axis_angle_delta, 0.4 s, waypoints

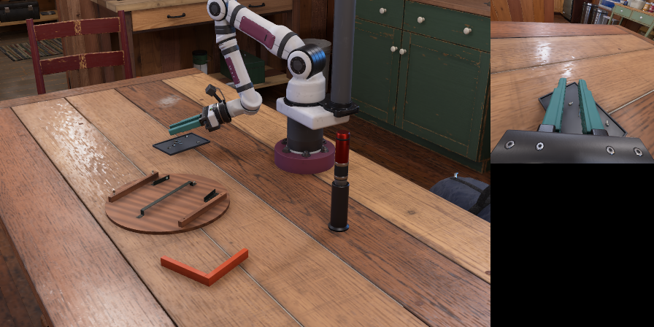R 270 -290 821, 80 -49 -33, -50 -86 7, 19. Camera 964 1347 1509, -45 -79 -41, -86 50 -2

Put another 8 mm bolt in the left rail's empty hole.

position: -6.4 -4.1 -2.7; rotation: 0.23 -0.03 -0.97 19.7
